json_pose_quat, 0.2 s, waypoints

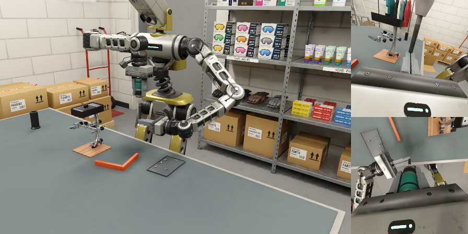R 382 106 264, 1 0 -100, 0 -100 0, 34. L 382 114 135, 8 -100 0, -100 -8 0, 1. Base. Camera 1419 835 595, -83 -44 -33, -48 88 2
{"right": {"position": [0.382, 0.106, 0.264], "rotation": [0.002, 1.000, 0.000, 0.003], "gripper": 0.034}, "left": {"position": [0.382, 0.114, 0.135], "rotation": [0.479, 0.518, -0.481, 0.520], "gripper": 0.001}, "base": [0.000, 0.000, 0.000]}

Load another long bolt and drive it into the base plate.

{"right": {"position": [0.382, 0.106, 0.266], "rotation": [0.002, 1.000, 0.000, 0.004], "gripper": 0.000}, "left": {"position": [0.382, 0.115, 0.134], "rotation": [0.479, 0.519, -0.481, 0.520], "gripper": 0.000}}
